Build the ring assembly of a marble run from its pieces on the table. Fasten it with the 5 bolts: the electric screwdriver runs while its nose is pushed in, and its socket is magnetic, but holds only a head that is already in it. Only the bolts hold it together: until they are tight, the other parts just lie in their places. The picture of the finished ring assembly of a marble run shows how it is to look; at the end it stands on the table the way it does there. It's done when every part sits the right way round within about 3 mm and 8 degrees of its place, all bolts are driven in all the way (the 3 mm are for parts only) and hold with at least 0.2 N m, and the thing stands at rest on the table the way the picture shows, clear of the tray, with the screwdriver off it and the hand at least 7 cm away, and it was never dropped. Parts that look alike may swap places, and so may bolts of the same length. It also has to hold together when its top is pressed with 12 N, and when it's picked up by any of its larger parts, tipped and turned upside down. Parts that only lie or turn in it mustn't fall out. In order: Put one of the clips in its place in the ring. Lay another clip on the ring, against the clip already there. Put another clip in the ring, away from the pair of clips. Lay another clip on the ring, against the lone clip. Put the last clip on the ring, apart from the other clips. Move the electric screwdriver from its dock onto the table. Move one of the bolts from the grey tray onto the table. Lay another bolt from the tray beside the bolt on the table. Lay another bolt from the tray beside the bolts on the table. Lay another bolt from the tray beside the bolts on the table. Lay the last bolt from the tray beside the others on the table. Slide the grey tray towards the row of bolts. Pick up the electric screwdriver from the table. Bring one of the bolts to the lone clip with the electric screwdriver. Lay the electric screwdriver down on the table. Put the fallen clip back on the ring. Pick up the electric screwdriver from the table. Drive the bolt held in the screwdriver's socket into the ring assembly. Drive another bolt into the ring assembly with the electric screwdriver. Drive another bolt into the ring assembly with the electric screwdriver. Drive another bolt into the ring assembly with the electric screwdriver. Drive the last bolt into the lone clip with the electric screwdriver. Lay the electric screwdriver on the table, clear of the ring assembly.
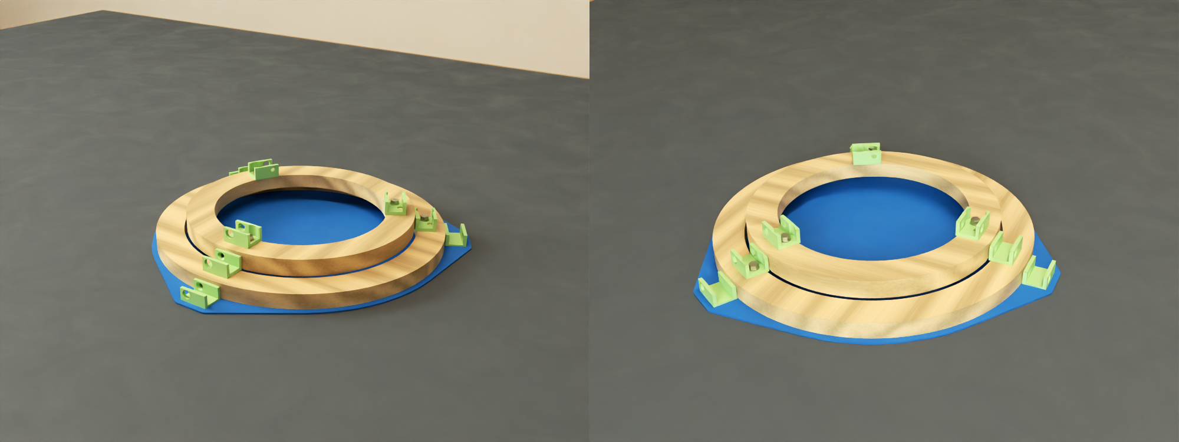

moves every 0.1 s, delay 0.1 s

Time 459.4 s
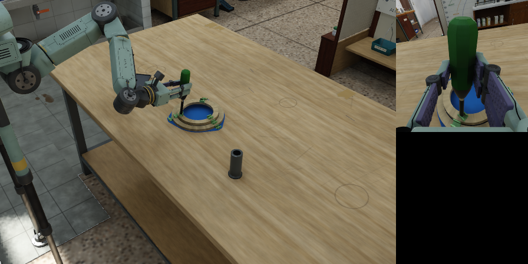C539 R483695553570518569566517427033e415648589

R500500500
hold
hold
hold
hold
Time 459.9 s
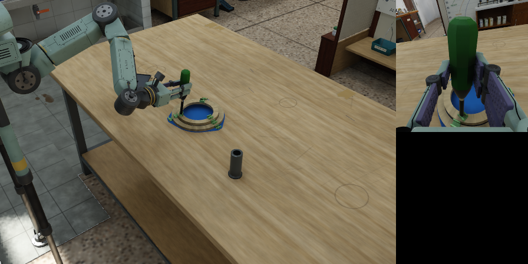C539 R483695553570518569567517428033e415648589

hold
hold
hold
hold
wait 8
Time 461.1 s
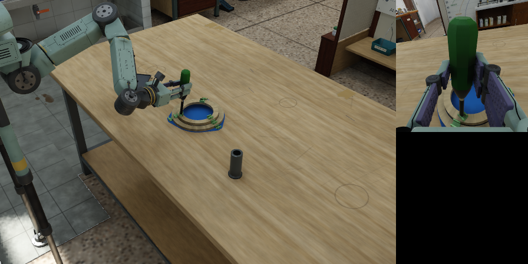C539 R483695553570518569567517428033e415648589

hold
hold
hold
hold
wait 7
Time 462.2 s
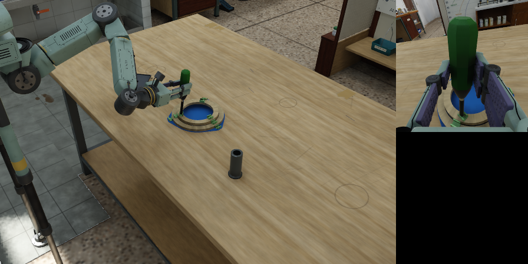C539 R483695553570518569567517427033e415648589

hold
hold
hold
hold
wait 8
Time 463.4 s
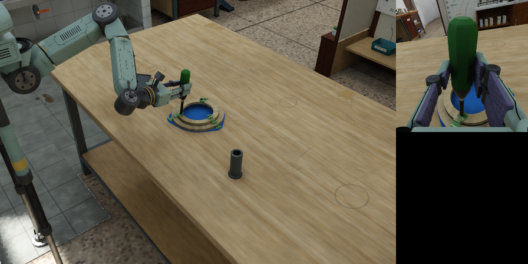C539 R483695553570518569567517428033e415648589

hold
hold
hold
hold
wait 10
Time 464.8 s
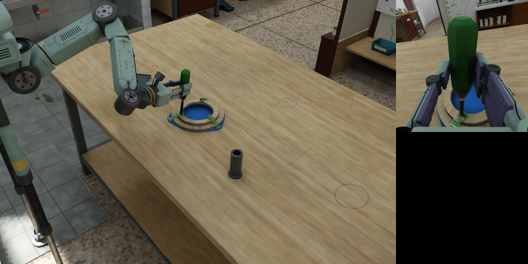C539 R483695553570518569567517428033e415648589

hold
hold
hold
hold
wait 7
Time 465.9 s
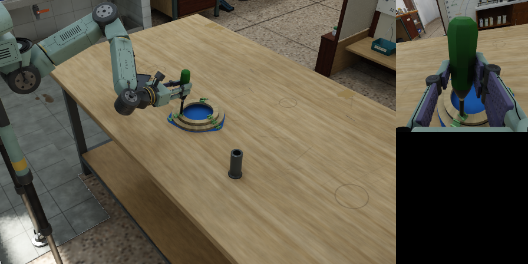C539 R483695553570518569567517428033e415648589

hold
hold
hold
hold
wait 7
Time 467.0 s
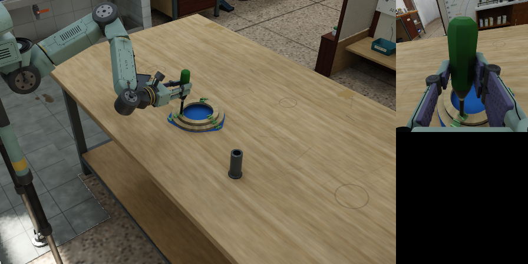C539 R483695553570518569567517427033e415648589

hold
hold
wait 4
R500500500499497499500e502495494
R501501500499493498500e506486479
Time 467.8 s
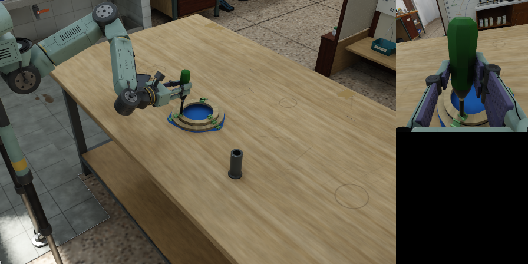C539 R483695553570518569567517428033e416647588

R502501499500488498500e509478465
R502501499501487497500e509477460
R502501499500487497500e507481461
R502500500500487497500e505484463
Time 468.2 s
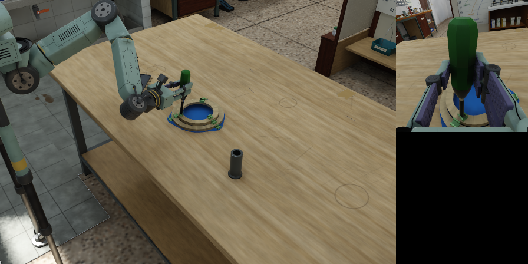C539 R484695552558515580578517440033e419639573

R501501500500487497500e505489466
R501501500500487497500e505492467
R501501499500490497500e504495474
hold
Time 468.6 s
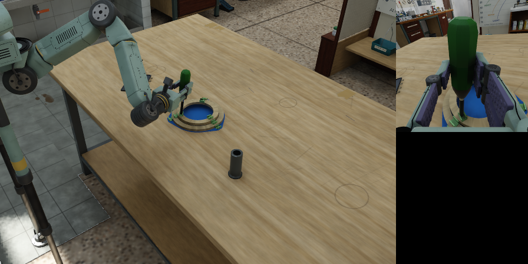C539 R484695552543512590588516456033e421635560

hold
hold
R501501500499500499500
hold
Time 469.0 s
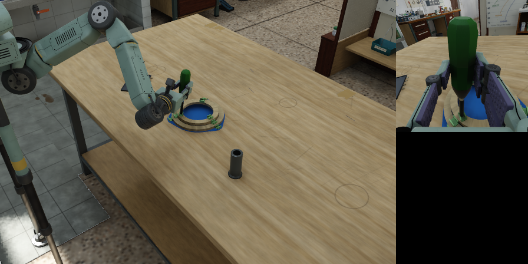C539 R484695552540512591589516458033e421635559

hold
hold
hold
hold
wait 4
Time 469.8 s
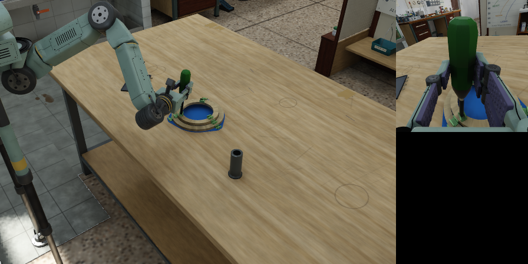C539 R484695552540511591590516458033e421635559

hold
hold
hold
hold
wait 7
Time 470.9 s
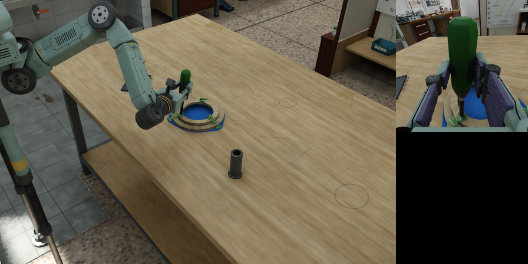C539 R484695552540511591589516458033e421635559

hold
hold
hold
hold
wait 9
